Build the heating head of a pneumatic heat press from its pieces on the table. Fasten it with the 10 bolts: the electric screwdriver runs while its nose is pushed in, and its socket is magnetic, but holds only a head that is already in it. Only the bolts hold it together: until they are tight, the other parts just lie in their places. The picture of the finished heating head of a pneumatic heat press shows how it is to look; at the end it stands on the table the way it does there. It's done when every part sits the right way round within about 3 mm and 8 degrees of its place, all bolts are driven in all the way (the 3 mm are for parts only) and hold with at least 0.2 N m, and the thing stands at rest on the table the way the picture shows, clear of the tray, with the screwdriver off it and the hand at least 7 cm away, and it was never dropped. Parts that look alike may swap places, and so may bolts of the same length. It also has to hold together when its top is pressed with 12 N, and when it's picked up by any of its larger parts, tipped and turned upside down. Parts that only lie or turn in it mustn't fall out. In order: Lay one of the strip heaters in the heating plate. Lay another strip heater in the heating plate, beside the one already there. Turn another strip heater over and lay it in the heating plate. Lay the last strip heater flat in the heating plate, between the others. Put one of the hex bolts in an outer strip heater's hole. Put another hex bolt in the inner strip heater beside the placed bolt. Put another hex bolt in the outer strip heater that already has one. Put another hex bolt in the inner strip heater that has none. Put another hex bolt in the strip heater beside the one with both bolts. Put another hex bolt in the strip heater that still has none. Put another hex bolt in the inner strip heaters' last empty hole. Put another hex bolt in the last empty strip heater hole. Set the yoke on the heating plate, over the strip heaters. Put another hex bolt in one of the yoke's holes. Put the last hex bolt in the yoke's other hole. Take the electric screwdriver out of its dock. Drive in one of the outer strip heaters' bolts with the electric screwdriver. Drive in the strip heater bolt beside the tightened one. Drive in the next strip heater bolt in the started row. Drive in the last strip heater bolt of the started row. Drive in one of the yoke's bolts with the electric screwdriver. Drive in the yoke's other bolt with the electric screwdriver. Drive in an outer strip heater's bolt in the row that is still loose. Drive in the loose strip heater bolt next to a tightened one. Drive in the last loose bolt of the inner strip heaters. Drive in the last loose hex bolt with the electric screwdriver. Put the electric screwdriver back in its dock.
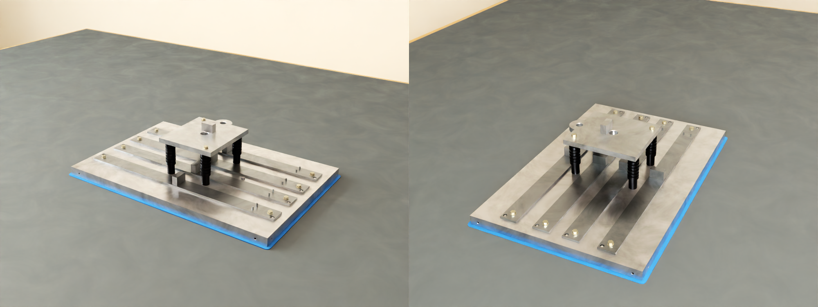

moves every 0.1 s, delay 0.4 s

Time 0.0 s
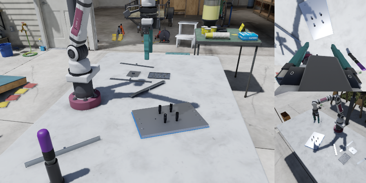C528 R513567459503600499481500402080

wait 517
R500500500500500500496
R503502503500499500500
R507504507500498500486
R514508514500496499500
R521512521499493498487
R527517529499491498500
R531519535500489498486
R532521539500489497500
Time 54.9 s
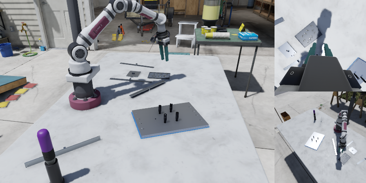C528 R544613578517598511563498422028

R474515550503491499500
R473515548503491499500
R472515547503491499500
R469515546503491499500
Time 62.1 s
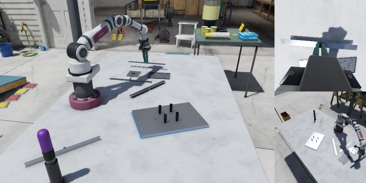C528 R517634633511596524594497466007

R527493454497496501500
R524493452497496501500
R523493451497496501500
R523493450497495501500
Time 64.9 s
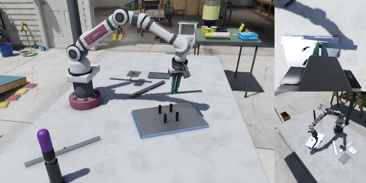C528 R545621487494596526599502515007

R493509490
R498507496
R500504499
hold
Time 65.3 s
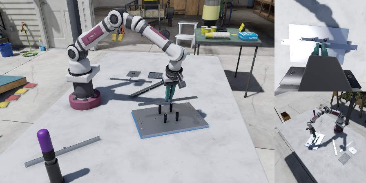C528 R535623470494595530598499521007

hold
hold
hold
hold
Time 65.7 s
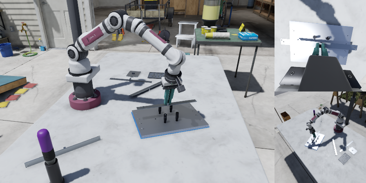C528 R534626468493595530598500522007

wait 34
R501502501
R501506502500499500500
R501509501
R501510500
R501512500
R500514500
R500514501
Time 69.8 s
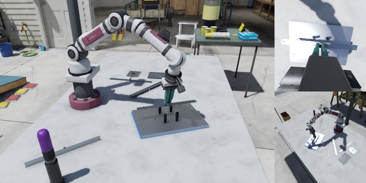C528 R534627469493595530598500522007

R499514501
R499513502
R500511502
R500508502
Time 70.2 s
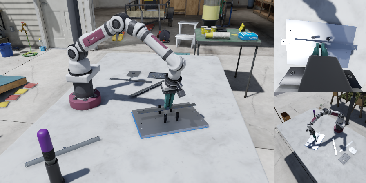C528 R534632469493595530597500523007

R500505501
R500504501
R500503500
R500502500
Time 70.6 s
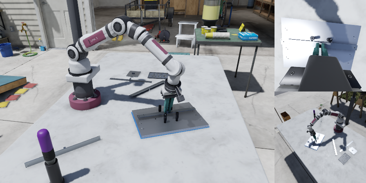C528 R534637469493595530597500523007

R500501499
R500501499
R500502499
hold
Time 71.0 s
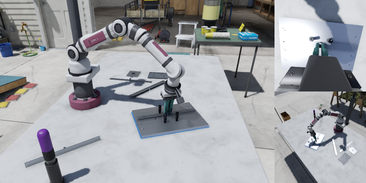C528 R534640470493595530597500523007

R500501500
hold
R500502501
hold
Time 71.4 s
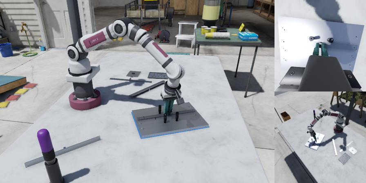C528 R534641470493595530597500523007

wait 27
R500500500
R500499500
R500499501
R500499501499500499500
R500500501
R499500500500500500500
hold
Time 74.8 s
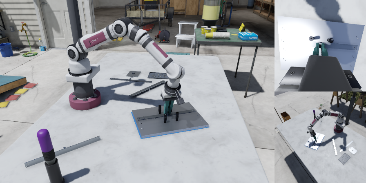C528 R534641470493595530597500523007

R500501500
hold
hold
hold
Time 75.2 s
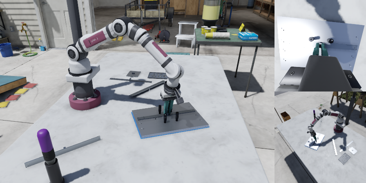C528 R534641470494596529597500522007

R500501500
hold
hold
hold
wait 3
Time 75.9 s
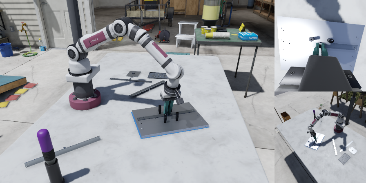C528 R534641470493595530597500522007

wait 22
R500501500500500500514
R500501500500500500508
hold
R500501500
hold
hold
hold
hold
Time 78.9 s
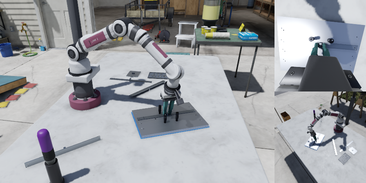C528 R534642470493595530597500522015

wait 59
R500497500
R500493500
R500485500
R500479501500500500504
R500474505
R501472512499501501510
R503476524498502502500
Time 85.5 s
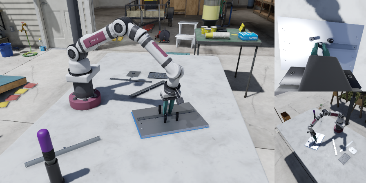C528 R534641470493595530597500522015

R504482536498503503500
R504489546497504504500
R503494553496505504500
R501498556496505503500
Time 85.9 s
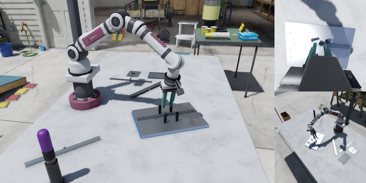C528 R534630472494596529598500522026

R498500557496505503505
R496502556496505502500
R493503555496505502500
R490504555497506501500
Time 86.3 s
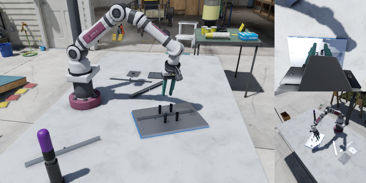C528 R536625490491597524599505516026

R487505554497506501497
R484506553496506500500
R481506551496505500500
R477506549497505500500
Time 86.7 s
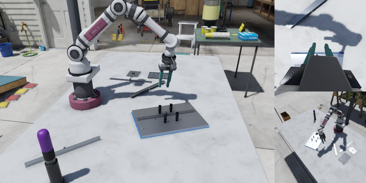C528 R534625513489598517599509508031

R474507548497506500500
R471508547497506499500
R469509546498506498500
R466509543498506498500
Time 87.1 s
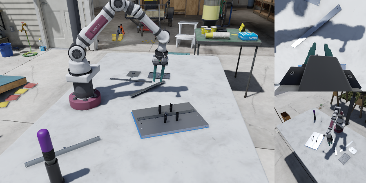C528 R528628535491599511600509500028

R464509541498506498500
R463509538499506498500
R461510536499506498500
R462510532499506498500
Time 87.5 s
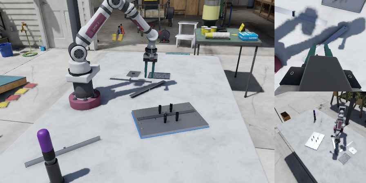C528 R516631555494600507599507491028

R465509527500506498500
R473507519501504499500
R482505513501502500500
R491503507
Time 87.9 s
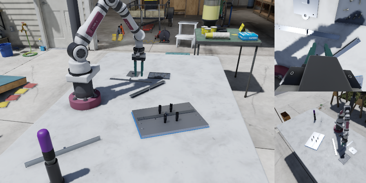C528 R500635570498600503598502482028

hold
hold
R500500500500501500500
hold
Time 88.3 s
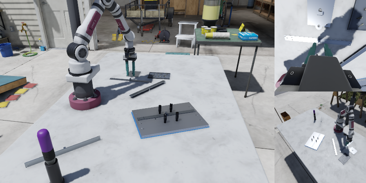C528 R489638579501600503597499476028

R500500500500500500500
hold
hold
hold
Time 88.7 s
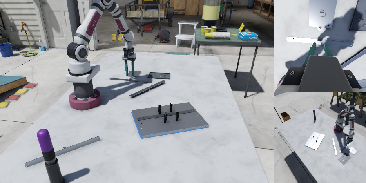C528 R488638579501600503597500475028

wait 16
R500500500500500500503
R500502500
R501505500500500500495
R501508500
R500509500500500500491
R500511499
R500511500
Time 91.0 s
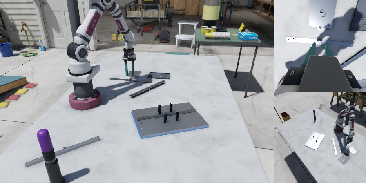C528 R488638579501600503597500475031

R500510500
R500507500
R500504500
R500502500
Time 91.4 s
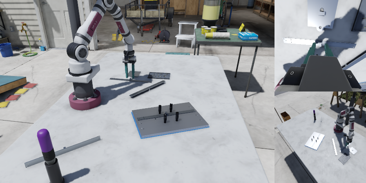C528 R488643579501600503597500475030

hold
R500501500
R500500500500499500478
R500500500
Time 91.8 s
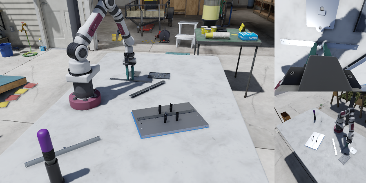C528 R488645579501600503597500475022

hold
hold
hold
hold
hold
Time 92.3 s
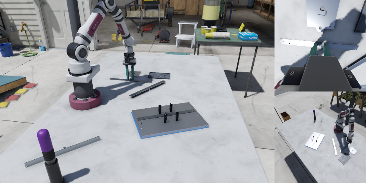C528 R488646579501600503597500476022

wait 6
R500499500
R500495499
R502490498
R507484495500499500500
R514481490500498500500
R523479483499497500500
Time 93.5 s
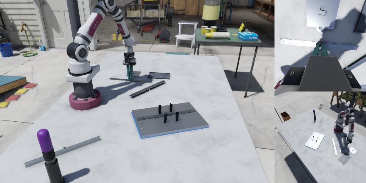C528 R488646579501600503597500476007

R530479477499495500500
R535481471499494500500
R537483466499494499500
R536484461499494499500
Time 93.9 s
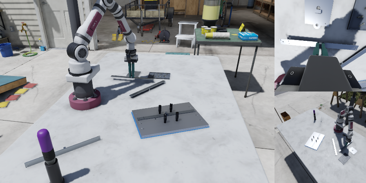C528 R492639576501600503598500478007

R534486458499493499500
R531487456499493499500
R529489454499494499500
R527491453499494500500
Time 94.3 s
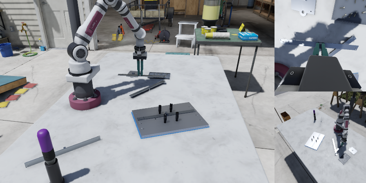C528 R507631564500600503599500486007

R525492452499493500500
R521493450499493499500
R519494449499494499500
R516496448499494499500
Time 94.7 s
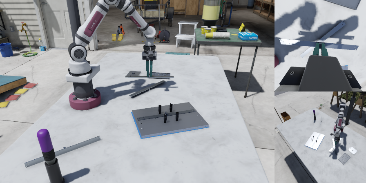C528 R520626546500600504600500496007

R513498447499494500500
R511498446498494500500
R508499445498494500500
R504500445499494500500
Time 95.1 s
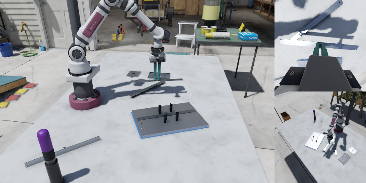C528 R528623525499600504600500506007

R502501446499494500500
R499504452499494500500
R497506461499496500500
R497508472499497499500
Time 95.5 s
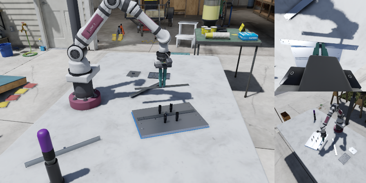C528 R532622503499600504599500515007

R498509483
R500508492499499500500
R500505498
hold
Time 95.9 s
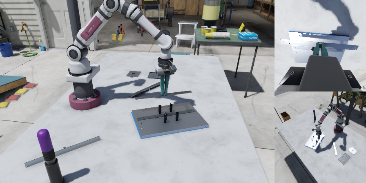C528 R532624485499600504598500522007

R500501500
hold
hold
hold
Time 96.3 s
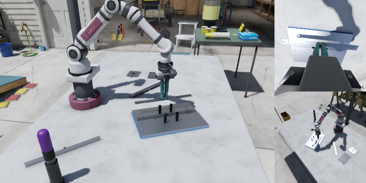C528 R531627482499600503597500523007

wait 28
R500501500
R500504500
R500508500
R500510500
R501512499
R501514499
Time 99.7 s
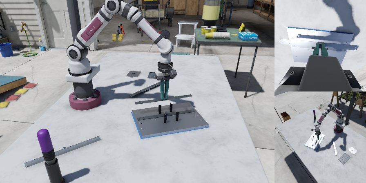C528 R532627482499600503597500523007

R500515499
R500515499
R500513499
R500511499
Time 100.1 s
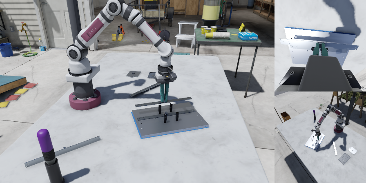C528 R532631482499600503597500523007

R500508499
R500505498
R500504498
R500503499
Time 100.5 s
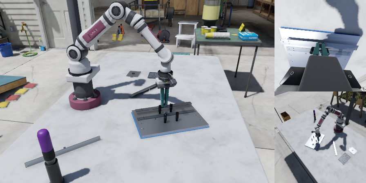C528 R532638481499600503597500523007

R500502500
R500501500
R500501500
R500501500
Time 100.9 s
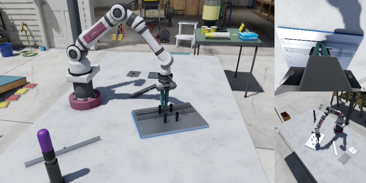C528 R532641480499600503597500523007

hold
R500501500
R500501500501501500500
R500502500
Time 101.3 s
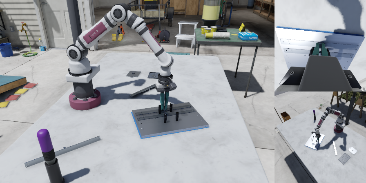C528 R532642480499600503597500523007

hold
hold
hold
hold
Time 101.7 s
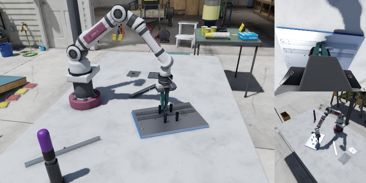C528 R532642480499600504597500523007

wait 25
R500501500
R500499500499500499500
hold
R500499501
hold
hold
R499500500
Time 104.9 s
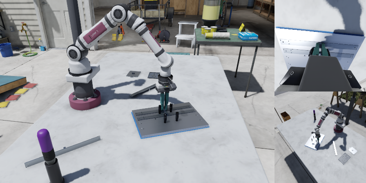C528 R532642480499600503597500522007

R500500499
hold
R501501500
hold
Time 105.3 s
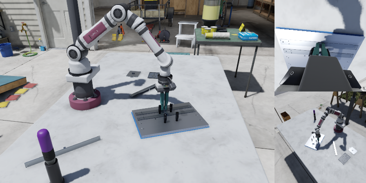C528 R532642481500600503597500522007

R500502500
hold
hold
hold
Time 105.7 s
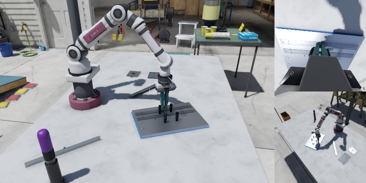C528 R532642481500600503597499522007

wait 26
R500501500500500500515
R500501500500500500508
hold
hold
hold
hold
hold
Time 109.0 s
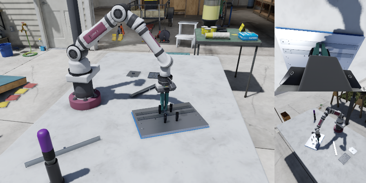C528 R532642481500600503597499522011

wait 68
R500496500
R500491500
R500484500
R499479502500501501497
R499477508503504502507
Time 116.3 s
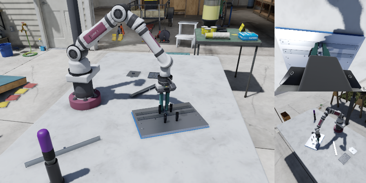C528 R532643481500600503597499522015

R499479515507507503505
R499486527511513506500
R497495537514518509500
R495501544517522512500
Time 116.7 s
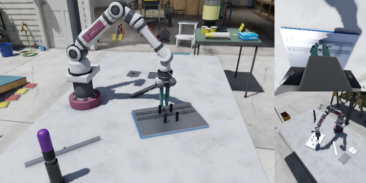C528 R532635481500600503598500521014

R492505548518523516500
R489505548517523520500
R487505548515523523500
R486505546512521525500
